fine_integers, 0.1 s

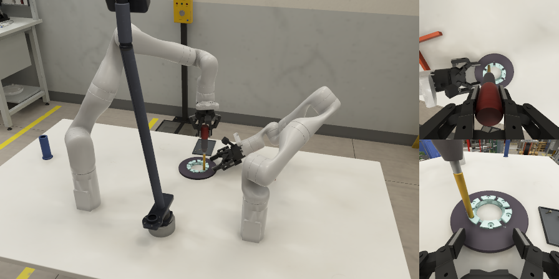R 441 -94 27, -31 83 -47, 94 35 0, 81. L 386 -62 216, 1 1 -100, -38 92 0, 34. Camera -1001 -411 991, 85 20 -49, 24 -97 2
44104,-9440,2673,-12264,-17596,-7387,8051,38576,-6240,21620,-6087,30733,93,3425

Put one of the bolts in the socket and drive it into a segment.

44079,-9468,2299,-12290,-17613,-7376,8017,38447,-6442,21620,-6093,30771,24,2426
